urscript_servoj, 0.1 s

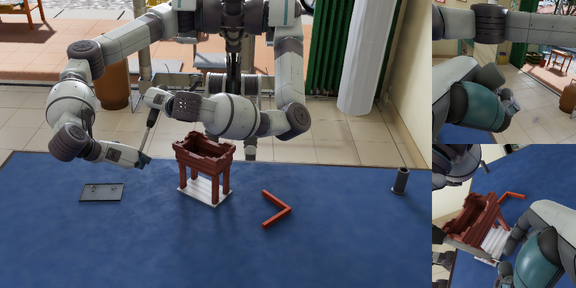R joints 110 40 -90 56 136 -102 -34, 735 -276 993, -78 8 -62, 26 94 -21, 2, tips 25 42 133, 27 75 135, 9 54 92. L joints 84 5 -51 85 115 -91 -13, 526 -221 1064, -73 -5 -68, 16 96 -25, 0, tips 48 -80 126, 30 -52 80, 8 -50 81. Torso joints 440. Base. Camera 1868 71 1803, -83 -7 -55, -8 100 0
servoj([1.9216, 0.6982, -1.5767, 0.9717, 2.3811, -1.7793, -0.5907]) # right
rq_move(251) # right
set_thumb([0.025, 0.042, 0.133]) # right
set_index([0.027, 0.075, 0.135]) # right
set_middle([0.009, 0.054, 0.092]) # right
servoj([1.4622, 0.0902, -0.8888, 1.4895, 2.0015, -1.5927, -0.2309]) # left
rq_move(255) # left
set_thumb([0.048, -0.080, 0.126]) # left
set_index([0.030, -0.052, 0.080]) # left
set_middle([0.008, -0.050, 0.081]) # left
set_torso([0.440])
set_base([0.000, 0.000, 0.0000])

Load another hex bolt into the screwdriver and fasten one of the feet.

servoj([1.9199, 0.7433, -1.5652, 1.0289, 2.3838, -1.7504, -0.5802]) # right
servoj([1.4355, 0.1435, -0.8474, 1.5544, 2.0466, -1.4964, -0.0891]) # left
set_thumb([0.044, -0.089, 0.119]) # left
set_index([0.031, -0.057, 0.069]) # left
set_middle([0.008, -0.052, 0.076]) # left
set_base([0.000, 0.000, 0.0003])
